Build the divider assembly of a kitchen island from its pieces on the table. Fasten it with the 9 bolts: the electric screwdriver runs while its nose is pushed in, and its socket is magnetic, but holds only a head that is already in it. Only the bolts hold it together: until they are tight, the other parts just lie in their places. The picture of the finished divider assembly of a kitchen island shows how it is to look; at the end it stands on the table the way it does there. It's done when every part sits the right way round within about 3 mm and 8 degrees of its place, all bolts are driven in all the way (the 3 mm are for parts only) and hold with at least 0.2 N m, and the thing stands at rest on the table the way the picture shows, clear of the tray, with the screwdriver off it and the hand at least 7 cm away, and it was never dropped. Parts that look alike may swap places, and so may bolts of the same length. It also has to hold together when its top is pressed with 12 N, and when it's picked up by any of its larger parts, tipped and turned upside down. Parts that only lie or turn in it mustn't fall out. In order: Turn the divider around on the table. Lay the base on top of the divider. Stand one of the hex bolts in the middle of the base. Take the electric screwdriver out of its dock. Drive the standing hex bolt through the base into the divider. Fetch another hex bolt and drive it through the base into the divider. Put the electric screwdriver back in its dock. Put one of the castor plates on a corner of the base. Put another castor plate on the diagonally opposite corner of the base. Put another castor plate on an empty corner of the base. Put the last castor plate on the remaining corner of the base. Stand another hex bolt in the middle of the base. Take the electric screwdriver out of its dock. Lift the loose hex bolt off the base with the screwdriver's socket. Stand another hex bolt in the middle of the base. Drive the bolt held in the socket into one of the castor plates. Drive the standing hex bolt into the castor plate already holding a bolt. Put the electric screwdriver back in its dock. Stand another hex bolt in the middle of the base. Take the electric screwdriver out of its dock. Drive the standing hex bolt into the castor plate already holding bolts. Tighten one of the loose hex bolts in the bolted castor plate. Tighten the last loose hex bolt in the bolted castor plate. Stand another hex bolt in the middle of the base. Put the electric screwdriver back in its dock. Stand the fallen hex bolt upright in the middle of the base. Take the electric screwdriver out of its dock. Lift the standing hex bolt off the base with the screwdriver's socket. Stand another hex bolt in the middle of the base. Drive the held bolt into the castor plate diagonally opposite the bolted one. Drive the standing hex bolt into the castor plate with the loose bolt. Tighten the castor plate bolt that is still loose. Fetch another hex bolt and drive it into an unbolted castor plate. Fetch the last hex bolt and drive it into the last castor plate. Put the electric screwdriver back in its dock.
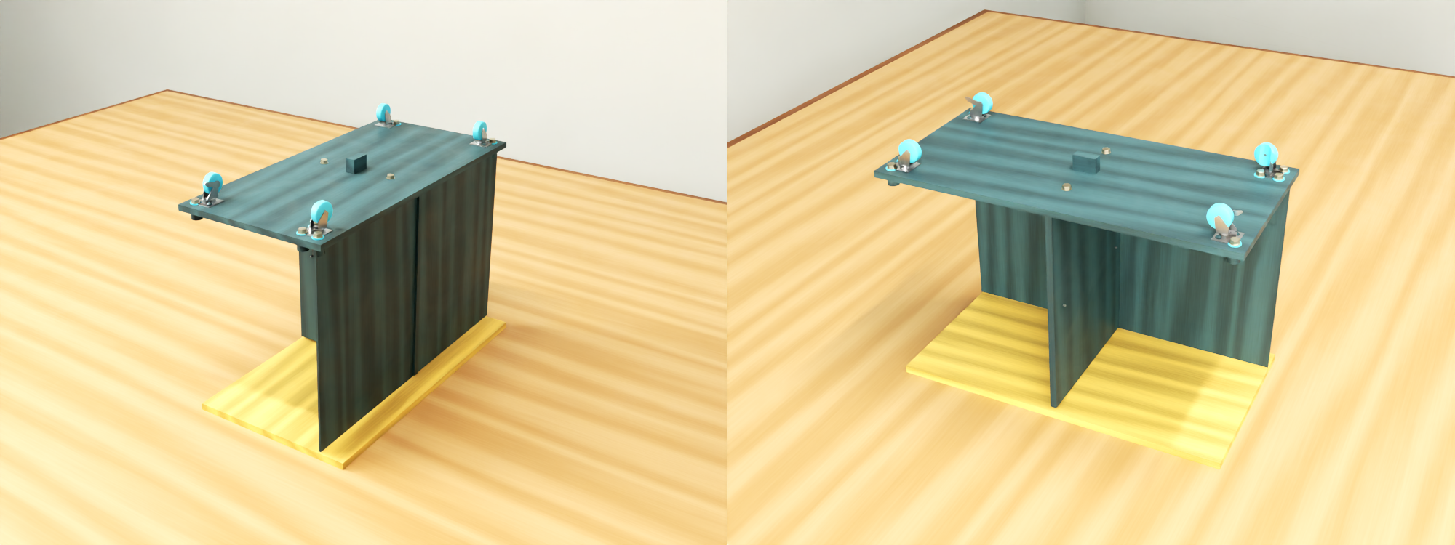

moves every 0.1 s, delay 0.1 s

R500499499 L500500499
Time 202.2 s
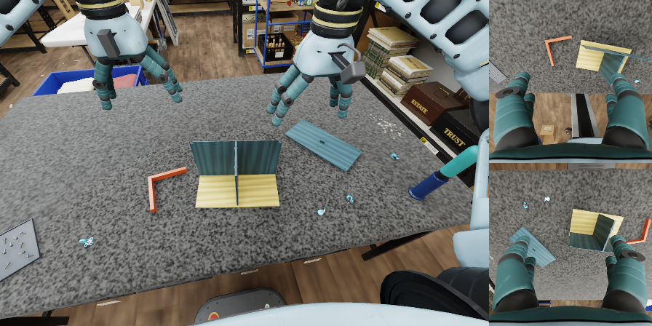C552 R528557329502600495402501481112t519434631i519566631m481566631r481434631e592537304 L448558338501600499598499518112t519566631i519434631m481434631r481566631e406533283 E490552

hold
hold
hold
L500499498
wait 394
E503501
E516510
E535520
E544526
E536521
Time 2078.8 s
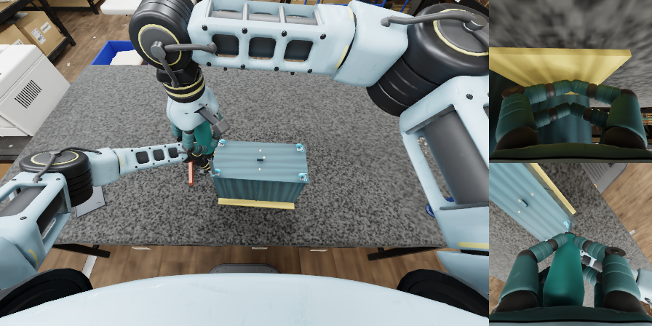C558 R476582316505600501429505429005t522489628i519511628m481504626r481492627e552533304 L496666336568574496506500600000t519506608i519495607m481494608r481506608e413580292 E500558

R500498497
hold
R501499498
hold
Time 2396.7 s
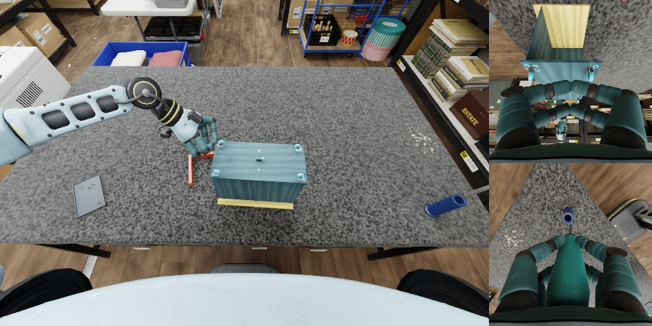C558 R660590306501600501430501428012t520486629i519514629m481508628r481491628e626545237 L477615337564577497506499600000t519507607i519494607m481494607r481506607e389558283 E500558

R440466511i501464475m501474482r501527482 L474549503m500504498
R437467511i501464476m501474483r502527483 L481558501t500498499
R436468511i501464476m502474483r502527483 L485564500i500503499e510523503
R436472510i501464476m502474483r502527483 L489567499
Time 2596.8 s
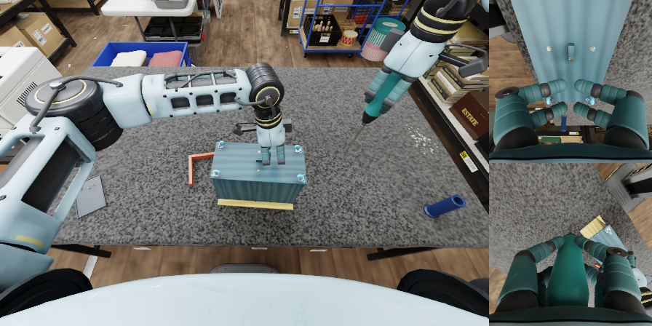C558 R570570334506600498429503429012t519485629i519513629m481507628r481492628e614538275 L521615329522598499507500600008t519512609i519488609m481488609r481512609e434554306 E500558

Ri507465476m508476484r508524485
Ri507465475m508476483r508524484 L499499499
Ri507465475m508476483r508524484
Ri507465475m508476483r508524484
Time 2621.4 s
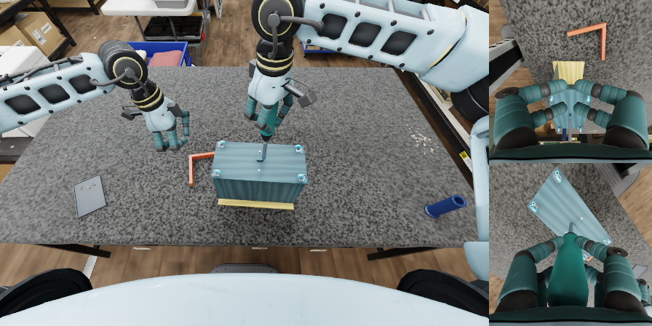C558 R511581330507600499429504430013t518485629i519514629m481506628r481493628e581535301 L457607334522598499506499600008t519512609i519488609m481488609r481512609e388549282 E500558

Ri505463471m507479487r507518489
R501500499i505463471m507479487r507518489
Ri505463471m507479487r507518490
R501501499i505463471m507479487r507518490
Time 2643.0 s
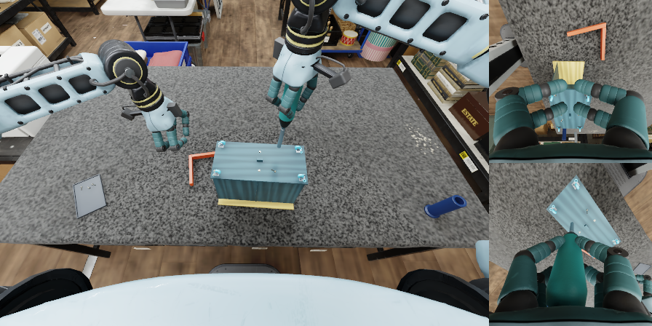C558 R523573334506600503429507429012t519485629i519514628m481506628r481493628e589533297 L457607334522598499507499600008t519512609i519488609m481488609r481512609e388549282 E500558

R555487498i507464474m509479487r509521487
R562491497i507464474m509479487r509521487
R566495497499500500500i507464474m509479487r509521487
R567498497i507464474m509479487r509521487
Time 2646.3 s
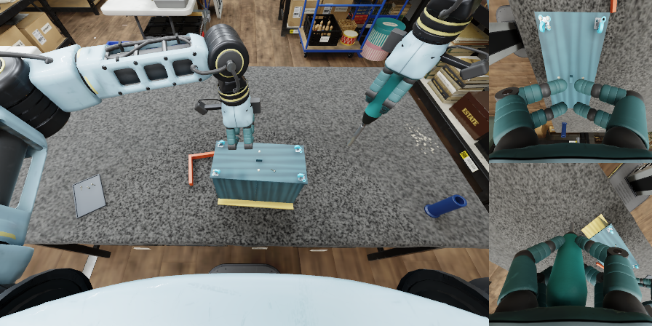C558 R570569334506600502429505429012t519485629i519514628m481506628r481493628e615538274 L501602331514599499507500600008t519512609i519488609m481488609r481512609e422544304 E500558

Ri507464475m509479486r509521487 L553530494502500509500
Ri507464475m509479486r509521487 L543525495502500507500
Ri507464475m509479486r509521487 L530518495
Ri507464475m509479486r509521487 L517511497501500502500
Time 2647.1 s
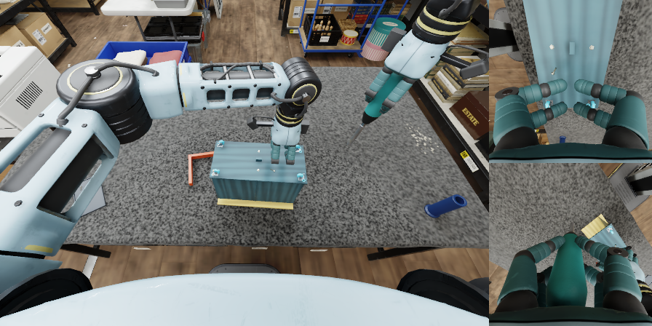C558 R570569334506600502429506429012t519485629i519514628m481506628r481493628e615538274 L523614329501600500507500600008t519512609i519488609m481488609r481512609e450548306 E500558

Ri508464475m509479486r509521487
Ri508464475m509479486r509521487
Ri508464475m509479486r509521487
Ri508464475m509479486r509521487
Ri508464475m509479486r509521487
Ri508464475m509479486r509521487
Ri508464475m509479486r509521487
Ri508464475m509479486r509521487
Ri508464475m509479486r509521487
Ri508464475m509479486r509521487
Ri508464475m509479486r509521487
Ri508464475m509479486r509521486
Ri508464475m509479486r509521486
Ri508464475m509479486r509521486
Ri508464475m509479486r509521487
Ri508464475m509479486r509521487
Ri508464475m509479486r509521487
Ri508464475m509479486r509521487
Ri508464475m509479486r509521487
Ri508464475m509479486r509521487
Ri508464475m509479486r509521486
Ri508464475m509479486r509521486
Ri508464475m509479486r509521486
Ri508464475m509479486r509521486
Ri508464475m509479486r509521486
Ri508464475m509479486r509521486
Ri508464475m509479486r509521486
Ri508464475m509479486r509521486
Ri508464475m509479486r509521486
Ri508464475m509479486r509521486
Ri508464475m509479486r509521486
Ri508464475m509479486r509521486
Ri508464475m509479486r509521486
Ri508464475m509479486r509521486
Ri508464475m509479486r509521486
Ri508464475m509479486r509521486
Ri508464475m509479486r509521486
Ri508464475m509479486r509521486
Ri508464475m509479486r509521486
Ri508464475m509479486r509521486
Ri508464475m509479486r509521486
Ri508464475m509479486r509521486
Ri508464475m509479486r509521486
Ri508464475m509479486r509521486
Ri508464475m509479486r509521486
Ri508464475m509479486r509521486
Ri508464475m509479486r509521486
Ri508464475m509479486r509521486
Ri508464475m509479486r509521486
R501498498i508464475m509479486r509521486
R510498495i508464475m509479486r509521486
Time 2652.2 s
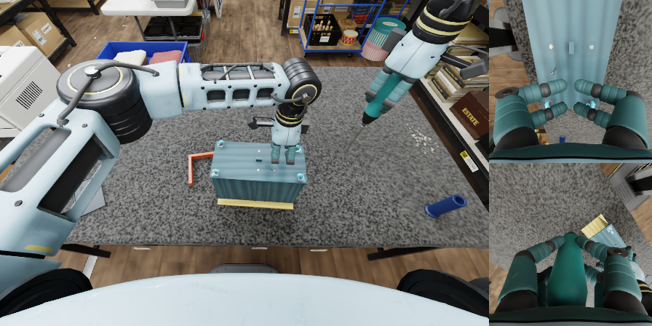C558 R570569334506600502429505429012t519485629i519514628m481506628r481493628e615538274 L523614329501600500507499600008t519512609i519488609m481488609r481512609e450548305 E500558

R523499491i508464475m509479486r509521486
R538500487i508464475m509479486r509521486 L499499498
R550501483i508464475m509479486r509521486
R558501481i508464475m509479486r509521486e518507462
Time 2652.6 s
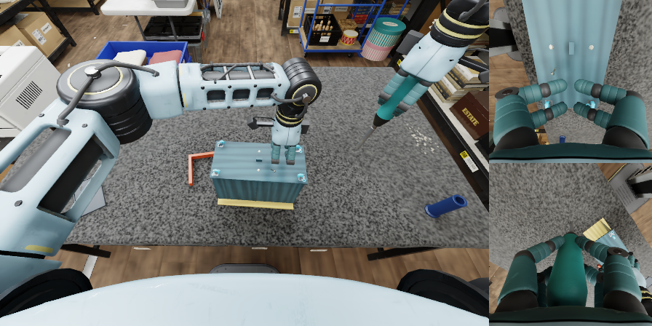C558 R578570331506600502429505429012t519485629i519514628m481506628r481493628e618539270 L523614329501600500507500600008t519512609i519488609m481488609r481512609e450548305 E500558

R561502480i508464475m509479485r509521486
R561502480i508464475m509479485r509521486
R561502480i508464475m509479485r509521486
R562502480500499500500i508464475m509478486r509521486
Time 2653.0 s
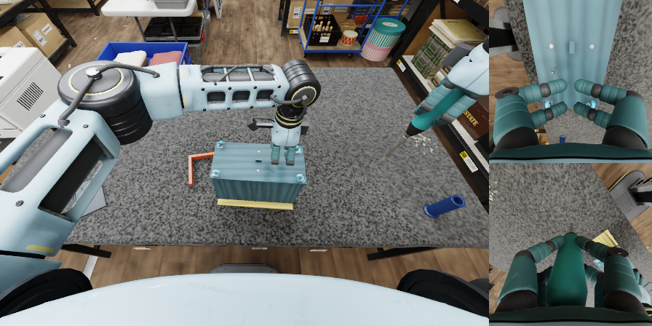C558 R597572326506600502429505429012t519485629i519514628m481506627r481493628e623543258 L523615329501600501507499600008t519512609i519488609m481488609r481512609e450548306 E500558

R563502480i508464475m509478486r509521486
R563503479i508464475m509478486r509521486
R563504479500500499500i508464475m509478486r509521486
R561506479i508464475m509478486r509521486
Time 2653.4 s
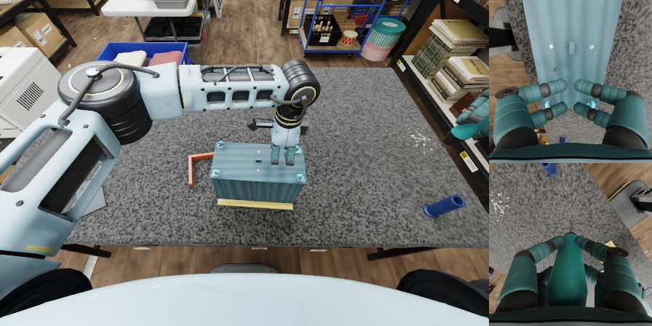C558 R617573320505600502430505429012t519485629i519514628m481506627r481493628e625545247 L523615329501600500507499600008t519512609i519488609m481488609r481512609e450548306 E500558

R559509480i508464475m509478486r509521486
R558514481i508464475m509478486r509521486
R556520483i508464475m509478486r509521486
R554526484i508464475m509478486r509521486
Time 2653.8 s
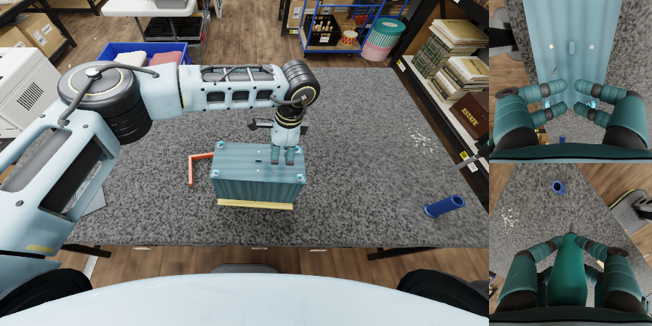C558 R637577314505600502430505429012t519485629i519514628m481506627r481493628e626547240 L523615329501600501507499600008t519512609i519488609m481488609r481512609e450548306 E500558

R552531484i508464475m509478486r509521486
R550534484i508464475m509478486r509521486
R545534485i508464475m509478486r509521486
R537529486i508464475m509478486r509521486
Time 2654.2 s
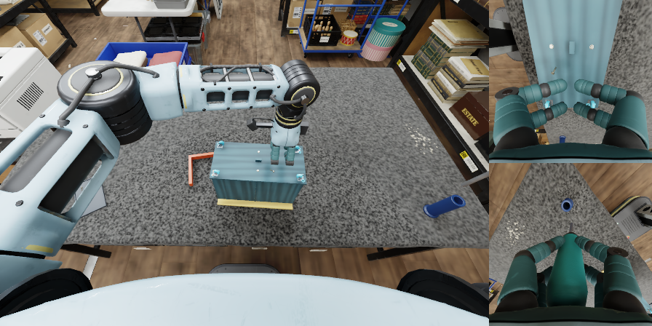C558 R653588310505600501430504429012t519485629i519514628m481506627r481494628e626547238 L523615329501600501507499600008t519512609i519488609m481488609r481512609e449548306 E500558

R527522489i508464475m509478486r509521487
R515512493i508464475m509478486r509521487
R506505496i508464475m509478486r509521487
Ri508464475m509478486r509521487
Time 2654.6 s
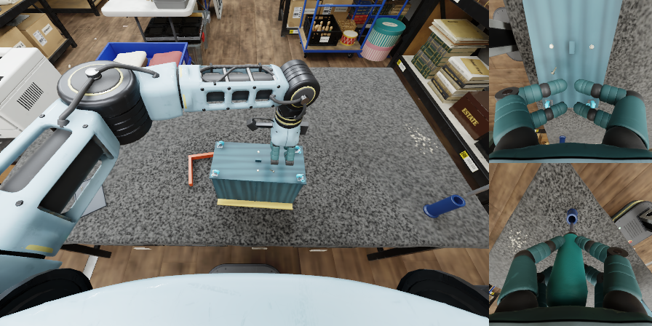C558 R662595307505600502430505429012t519485629i519514628m481506627r481494628e626548237 L523615329501600501507499600008t519512609i519488609m481488609r481512609e449548306 E500558

Ri508464475m509478486r509521487
R499498499i508464475m509478486r509521487
Ri508464475m509478486r509521486
Ri508464475m509478486r509521486
Ri508464475m509478486r509521487
Ri508464475m509478486r509521487
Ri508464475m509478486r509521487
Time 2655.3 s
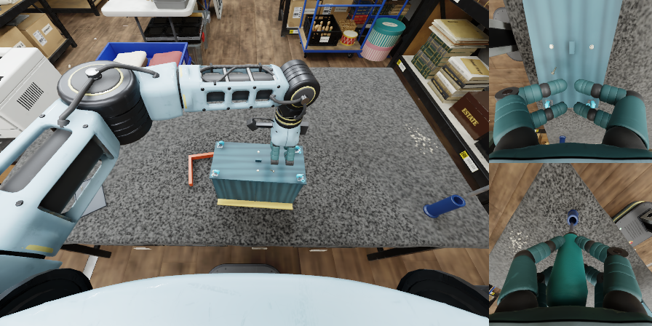C558 R663596307506600502430505429012t519485629i519514628m481506627r481494628e626548237 L523615329501600500507499600008t519512609i519488609m481488609r481512609e449548306 E500558

Ri508464475m509478486r509521487
Ri508464475m509478486r509521487
Ri508464475m509478486r509521487
Ri508464475m509478486r509521487
Ri508464475m509478486r509521487
Ri508464475m509478486r509521487
Ri508464475m509478486r509521487
Ri508464475m509478486r509521487
Ri508464475m509478486r509521487
Ri508464475m509478486r509521487
Ri508464475m509478486r509521487
Ri508464475m509478486r509521487
Ri508464475m509478486r509521487
Ri508464475m509478486r509521487
Ri508464475m509478486r509521487
Ri508464475m509478486r509521487
Ri508464475m509478486r509521487
Ri508464475m509478486r509521487
Ri508464475m509478486r509521487
Ri508464475m509478486r509521487
Ri508464475m509478486r509521487
Ri508464475m509478486r509521487
Ri508464475m509478486r509521487
Ri508464475m509478486r510521487
Ri508464475m509478486r510521487
Ri508464475m509478486r510521487
Ri508464475m509478486r510521487
Ri508464475m509478486r510521487
Ri508464475m509478486r510521487
Ri508464475m509478486r510521487
Ri508464475m509478486r510521487
Ri508464475m509478486r510521487
Ri508464475m509478486r510521487
Ri508464475m509478486r510521487
Ri508464475m509478486r510521487
Ri508464475m509478486r510521487
Ri508464475m509478486r510521487
Ri508464475m509478486r510521487
Ri508464475m509478486r510521487
Ri508464475m509478486r510521487
Ri508464475m509478486r510521487
R498500498i508464475m509478486r510521487
R499509498i508464475m509478486r510521487
R499517498i508464475m509478486r510521487
R498522498500500499500i508464475m509478486r510521487
R497522498i508464475m509478486r510521487
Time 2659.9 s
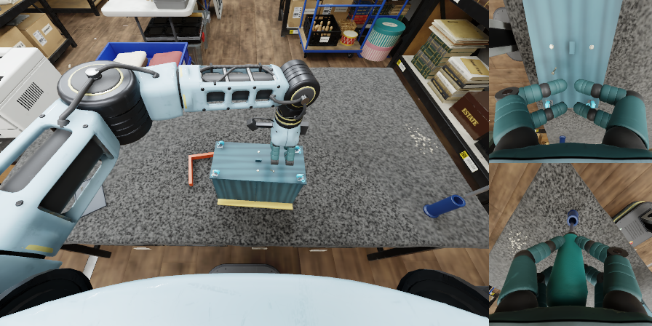C558 R663598307506600502430505429012t519485629i519514628m481506627r481494628e626548237 L523615329501600500507499600008t519512609i519488609m481488609r481512609e449548306 E500558

R497519498i508464475m509478486r510521487
R497516498i508464475m509478486r510521487
R498515498i508464475m509478486r510521487
R498515499i508464475m509478486r510521487
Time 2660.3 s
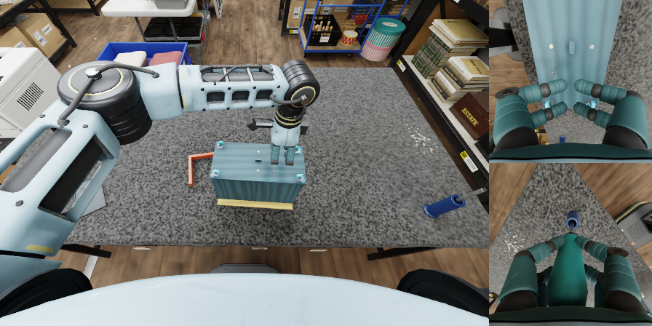C558 R662606307506600501430505429012t519485629i519514628m481506627r481494628e626548236 L523615329501600500507499600008t519512609i519488609m481488609r481512609e449548306 E500558

R498518498i508464475m509478486r510521487
R498523498i508464475m509478486r510521487
R499529498i508464475m509478486r510521487
R499533498i508464475m509478486r510521487
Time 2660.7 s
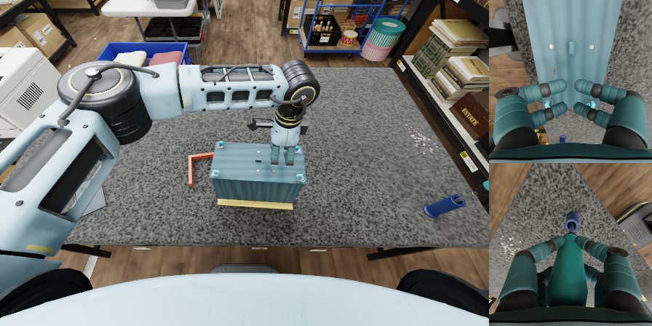C558 R662612307506600501430505429012t519485629i519514628m481506627r481494628e626549237 L523615329501600500507499600008t519512609i519488609m481488609r481512609e449548306 E500558

R500534498i508464475m509478486r510521487
R500532497i508464475m509478486r510521487
R499526498i508464475m509478486r510521487
R498518498i508464475m509478486r510521487
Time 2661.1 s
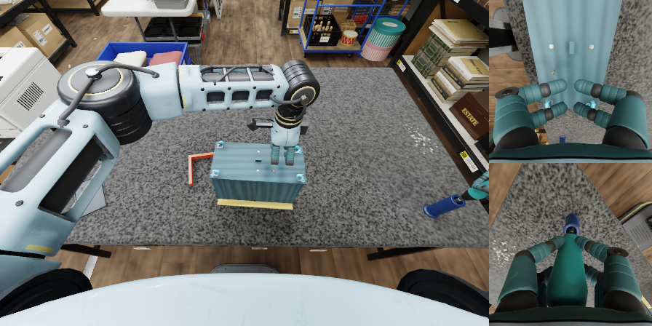C558 R663623306506600501430505429012t519485629i519514628m481506627r481494628e626549239 L523615329501600500507499600008t519512609i519488609m481488609r481512609e449548306 E500558

R498509498i508464475m509478486r510521487
Ri508464475m509478486r510521487
Ri508464475m509478486r510521487
Ri508464475m509478486r510521487
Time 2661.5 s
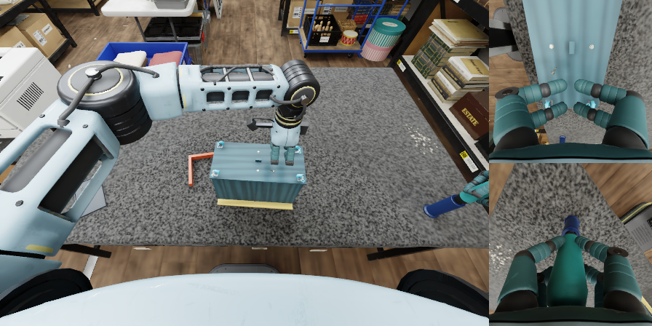C558 R662629306506600501430505429012t519485629i519514628m481506627r481494628e626550240 L523615329501600500507499600008t519512609i519488609m481488609r481512609e449548306 E500558

R499498499i508464475m509478486r510521487
Ri508464475m509478486r510521487
Ri508464475m509478486r510521487
Ri508464475m509478486r510521487
R498498499i508464475m509478486r510521487
R498500499i508464475m509478486r510521487
Ri508464475m509478486r510521487
Ri508464475m509478486r510521487
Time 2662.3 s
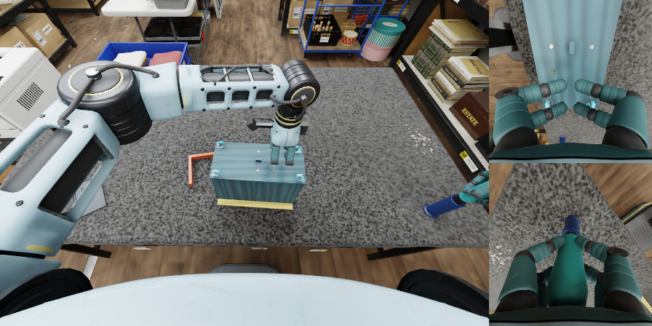C558 R662629306506600501430506429012t519485629i519514628m481506627r481494628e626550241 L523615329501600500507499600008t519512609i519488609m481488609r481512609e449548306 E500558

Ri508464475m509478486r510521487
Ri508464475m509478486r510521487
Ri508464475m509478486r510521487
Ri508464475m510478486r510521487
Ri508464475m510478486r510521487
Ri508464475m510478486r510521487
R498500499i508464475m510478486r510521487
R498501499i508464475m510478486r510521487
R498501499i508464475m510478486r510521487
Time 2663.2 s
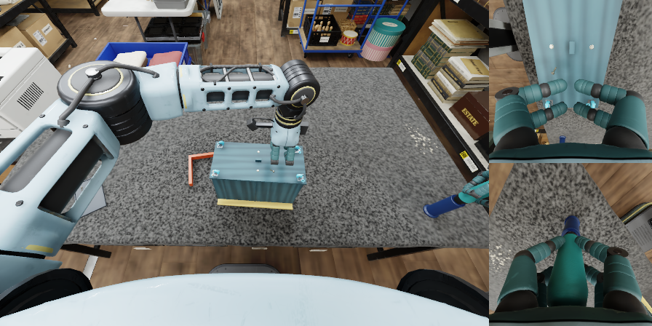C558 R662629306507600501430506429012t519485629i519514628m481506627r481494628e626550241 L523615329501600500507499600008t519512609i519488609m481488609r481512609e449548306 E500558

Ri508464475m510478486r510521487
Ri508464475m510478486r510521487
Ri508464475m510478486r510521487
Ri508464475m510478486r510521487
Ri508464475m510478486r510521487
Ri508464475m510478486r510521487
R498501500t499514494i503480490m503489494r503511494
Rt500499500i500499500m500501500r500500501
Rt500498500i500502500m500502500r500498500
Rt500496500i500504500m500504500r500496500
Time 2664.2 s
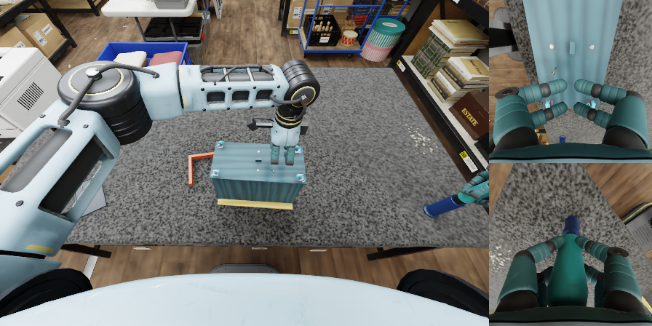C558 R663630307507600501430506429014t519485629i519514629m481507627r481493628e626550242 L523615329501600501507499600008t519512609i519488609m481488609r481512609e450548306 E500558

Rt499490501i500511501m500516502r500484501
Rt499487502i500514502m500522503r500478502
Rt499486502i500515502m500524503r500476502
R499499498t500495501i500506502m500512502r500488502
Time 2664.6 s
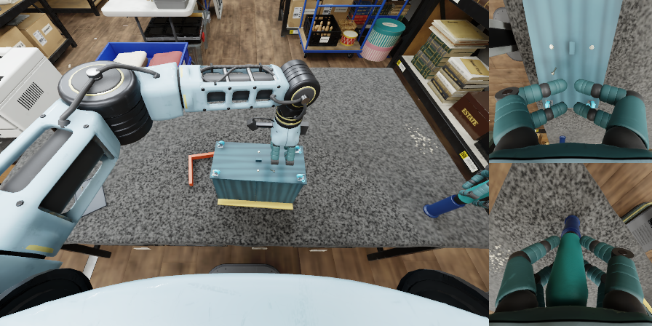C558 R662630307507600501430506429031t519475630i519523630m481518629r481482629e626550242 L523615329501600500507500600008t519512609i519488609m481488609r481512609e450548306 E500558

Rt500501500i500501501m500503501r500497501
hold
Ri500498500
hold
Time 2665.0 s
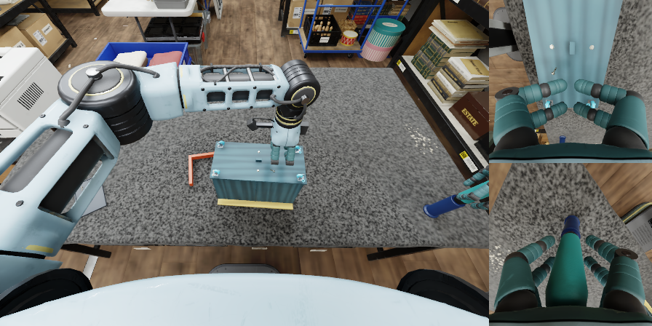C558 R663630307506600501430506429041t519471631i519529631m481529631r481471631e626550242 L523615329501600501507499600008t519512609i519488609m481488609r481512609e450548306 E500558

Rt500492500i500507500m500508500r500493500
Rm500508500
Rr500493500
hold
hold
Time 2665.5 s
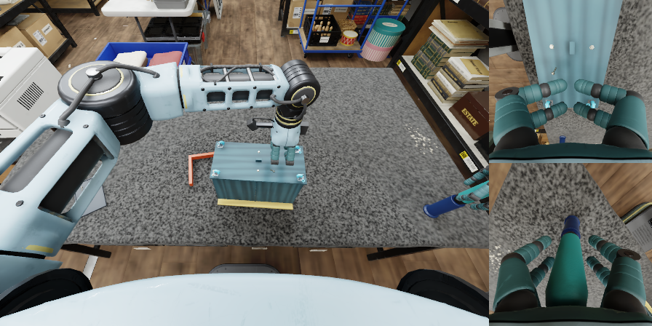C558 R663630307506600501430506429053t519465631i519534631m481535631r481466631e626550241 L523615329501600500507499600008t519512609i519488609m481488609r481512609e450548306 E500558

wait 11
R499496499
R499485499
R499472499
R499457499
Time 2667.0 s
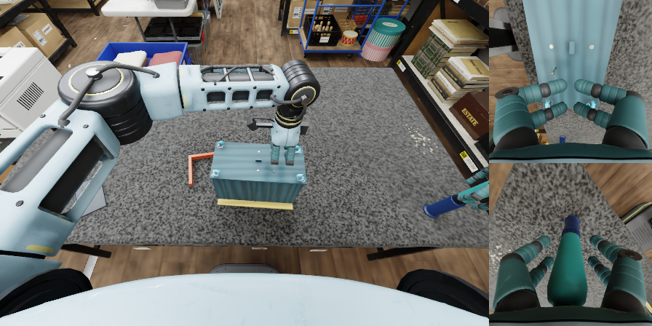C558 R663628306507600501430506429055t519464631i519535631m481536631r481464631e626550241 L523615329501600500507499600008t519512609i519488609m481488609r481512609e450548306 E500558

R499446499
R499441498499500500500
R496442499
R490447502
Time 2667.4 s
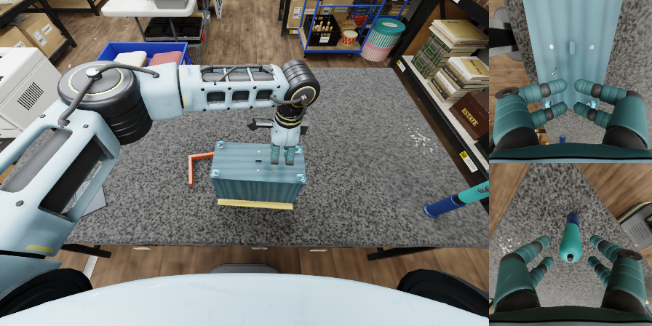C558 R663612307507600501430506429055t519464631i519536631m481536631r481464631e626548237 L523615329501600500507499600008t519512609i519488609m481488609r481512609e450548306 E500558

R480455505
R465466510
R451474513499500501500
R441481516
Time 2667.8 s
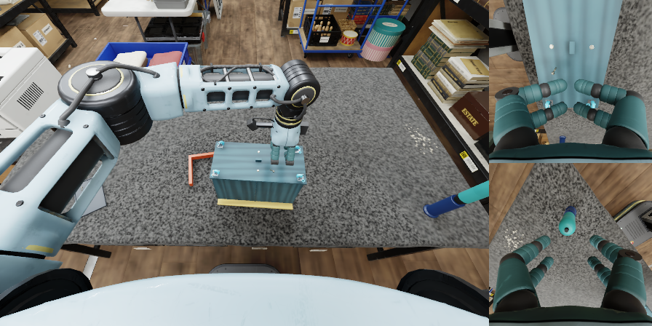C558 R656599309507600501430506429055t519464631i519536631m481536631r481464631e626547236 L523615329501600500507500600008t519512609i519488609m481488609r481512609e450548306 E500558

R435485517
R432487518499500501500
R430488519498500501500
R430488519
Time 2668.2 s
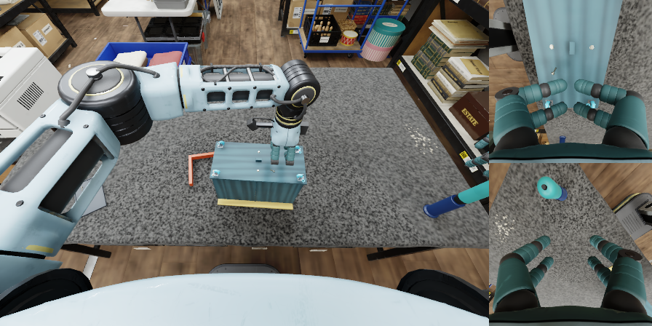C558 R636594314507600500430505429055t519464631i519536631m481536631r481464631e626547237 L523615329501600500507500600008t519512609i519488609m481488609r481512609e450548306 E500558

R430489519
R430488518
R430488518499500502500
R430489518e494498537
